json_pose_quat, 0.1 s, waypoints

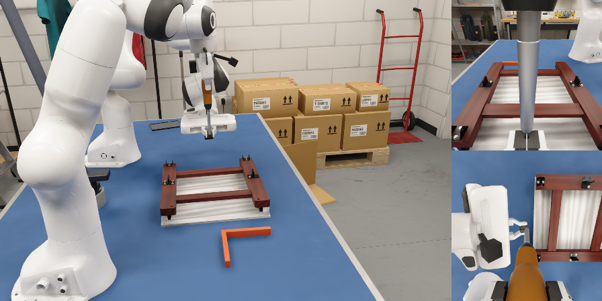R 399 170 320, 4 -1 -100, 0 -100 1, 35. L 400 181 141, 0 -98 -22, -100 1 0, 1. Camera 319 -1138 618, 9 92 -38, 99 -11 -3
{"right": {"position": [0.399, 0.170, 0.320], "rotation": [0.003, 1.000, 0.002, 0.022], "gripper": 0.035}, "left": {"position": [0.400, 0.181, 0.141], "rotation": [0.442, 0.550, -0.554, 0.441], "gripper": 0.001}}

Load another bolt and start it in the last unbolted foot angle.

{"right": {"position": [0.398, 0.171, 0.315], "rotation": [-0.001, 1.000, 0.000, 0.014], "gripper": 0.000}, "left": {"position": [0.399, 0.177, 0.140], "rotation": [0.499, 0.498, -0.504, 0.499], "gripper": 0.000}}
